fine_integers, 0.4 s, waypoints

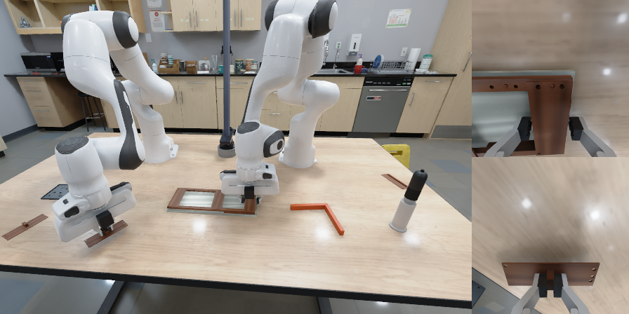R 599 -293 39, 0 0 -100, -81 58 0, 7. L 409 134 23, -1 4 -100, 1 100 4, 46. Camera 1050 144 532, -88 -8 -46, -9 100 -1
59929,-29335,3893,-14314,27921,-5,668,40865,13440,2269,-174,-31341,-647,4567

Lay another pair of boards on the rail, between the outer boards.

56003,-25489,6618,-16015,26950,179,11,40866,13671,5160,628,-31340,-640,4567
